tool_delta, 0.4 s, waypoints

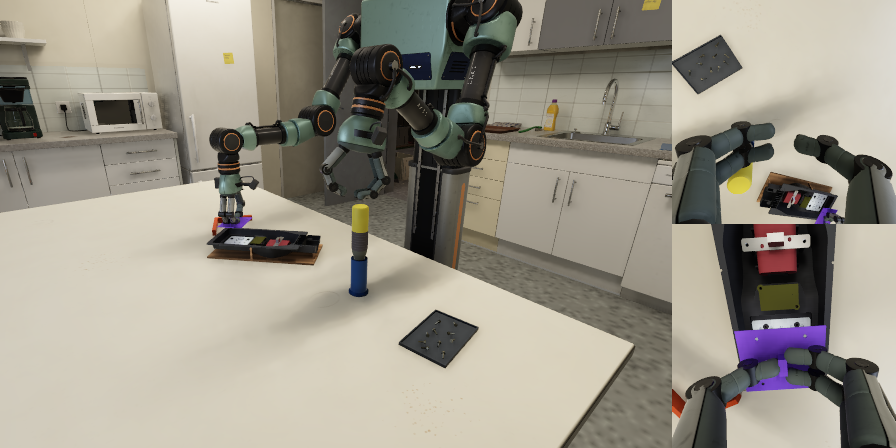R -295 371 1013, 1 100 -1, -16 -1 -99, 3, tips 0 -12 129, 12 9 130, -12 9 130. L 27 194 663, -19 97 -16, -94 -22 -24, 18, tips 0 18 129, 12 -17 130, -12 -17 130. Base. Camera 1221, 0 35 94, 100 0 0

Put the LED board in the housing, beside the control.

R500500527498499500497t500504498i500497499m500496498 L500500500t500500500i500500500m500500500 B500500500
